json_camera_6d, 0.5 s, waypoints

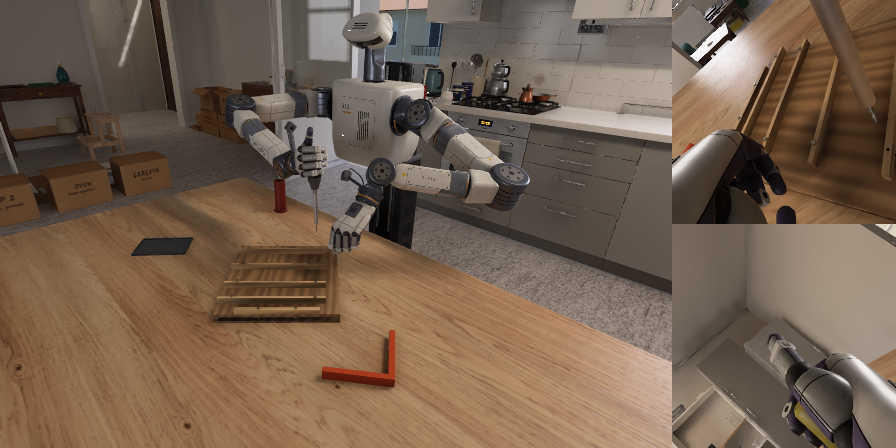R -3 -175 953, 91 -1 -41, -41 13 -90, 0, tips 66 94 80, 22 40 81, 5 39 79, -11 38 77, -29 45 75. L 24 74 1008, -1 90 43, 71 -29 64, 3, tips 17 -34 106, 18 -60 108, 6 -43 75, -10 -40 66, -21 -39 59. Base. Camera 564, 1 -90 -43
{"right": {"position": [-0.003, -0.175, 0.953], "rotation": [-0.060, -0.991, -0.119, -0.406, 0.133, -0.904], "gripper": 0.000, "thumb": [0.066, 0.094, 0.080], "index": [0.022, 0.040, 0.081], "middle": [0.005, 0.039, 0.079], "ring": [-0.011, 0.038, 0.077], "little": [-0.029, 0.045, 0.075]}, "left": {"position": [0.024, 0.074, 1.008], "rotation": [-0.701, -0.312, 0.642, 0.713, -0.291, 0.637], "gripper": 0.003, "thumb": [0.017, -0.034, 0.106], "index": [0.018, -0.060, 0.108], "middle": [0.006, -0.043, 0.075], "ring": [-0.010, -0.040, 0.066], "little": [-0.021, -0.039, 0.059]}, "base": [0.000, 0.000, 0.000]}

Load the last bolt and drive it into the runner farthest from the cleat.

{"right": {"position": [-0.002, -0.156, 0.961], "rotation": [-0.055, -0.991, -0.120, -0.404, 0.132, -0.905], "gripper": 0.000, "thumb": [0.065, 0.095, 0.081], "index": [0.021, 0.040, 0.077], "middle": [0.005, 0.039, 0.073], "ring": [-0.012, 0.039, 0.072], "little": [-0.029, 0.045, 0.074]}, "left": {"position": [0.024, 0.087, 1.014], "rotation": [-0.701, -0.312, 0.641, 0.713, -0.291, 0.637], "gripper": 0.003, "thumb": [0.017, -0.034, 0.106], "index": [0.018, -0.060, 0.107], "middle": [0.006, -0.044, 0.074], "ring": [-0.010, -0.040, 0.066], "little": [-0.022, -0.039, 0.059]}, "base": [0.000, 0.000, 0.000]}
